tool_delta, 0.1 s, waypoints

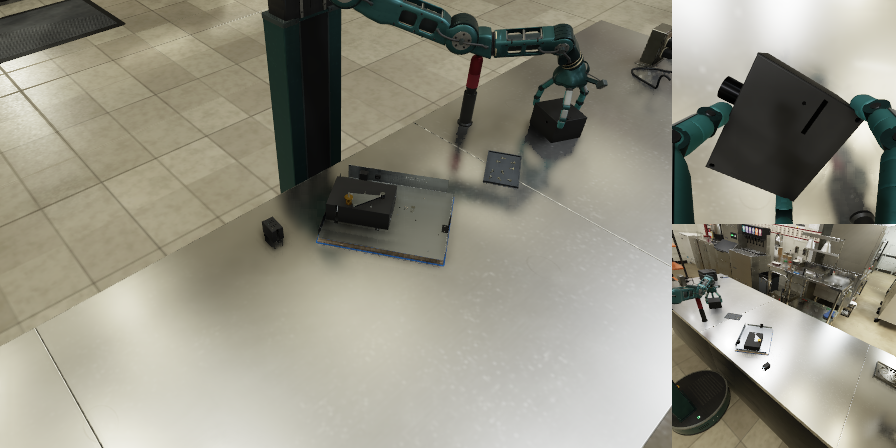R 676 860 1388, 1 100 0, -96 0 -28, 124, tips 0 -61 154, 66 38 153, -64 37 153. Base. Camera 932, 0 69 72, 100 0 0

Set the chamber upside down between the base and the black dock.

R500500500500500500485t500522498i455479500m545479499 B500500500
